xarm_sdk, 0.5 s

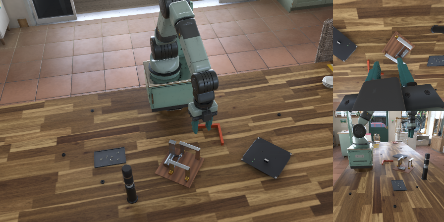R 487 27 321, 0 0 -100, 15 -99 0, 43. Camera 1272 -223 1213, -71 11 -70, 18 98 -3
arm.set_servo_cartesian([487.1, 27.1, 321.3, 180.0, -0.3, 8.3])
arm.set_gripper_position(389)

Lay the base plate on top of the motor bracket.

arm.set_servo_cartesian([488.0, 132.2, 248.0, 180.3, -0.2, 19.0])
arm.set_gripper_position(257)
